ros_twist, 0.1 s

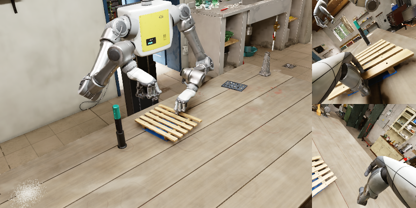R 582 -401 301, 0 0 -100, 91 43 0, 23, tips 15 24 122, 17 78 123, 6 47 80, -11 43 71. L 435 -104 29, 1 -26 -96, -25 93 -26, 9, tips 17 -33 122, 18 -68 123, 7 -49 68, -11 -46 60. Base. Camera 1455 -977 876, -71 50 -50, 61 79 -7

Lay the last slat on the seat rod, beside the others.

right_twist: {linear: {x: 0.000, y: 0.000, z: 0.000}, angular: {x: 0.00, y: 0.00, z: 0.00}}
right_gripper: {position: 0.023}
right_thumb: {thumb_x: 0.000, thumb_y: 0.000, thumb_z: 0.000}
right_index: {index_x: 0.000, index_y: 0.000, index_z: 0.000}
right_middle: {middle_x: 0.000, middle_y: 0.000, middle_z: 0.000}
right_ring: {ring_x: 0.000, ring_y: 0.000, ring_z: 0.000}
left_twist: {linear: {x: 0.000, y: -0.004, z: 0.010}, angular: {x: 0.00, y: 0.00, z: 0.00}}
left_gripper: {position: 0.000}
left_thumb: {thumb_x: 0.000, thumb_y: 0.000, thumb_z: 0.000}
left_index: {index_x: 0.000, index_y: 0.000, index_z: 0.000}
left_middle: {middle_x: 0.000, middle_y: 0.000, middle_z: 0.000}
left_ring: {ring_x: 0.000, ring_y: 0.000, ring_z: 0.000}
cmd_vel: {linear: {x: 0.000, y: 0.000}, angular: {z: 0.00}}
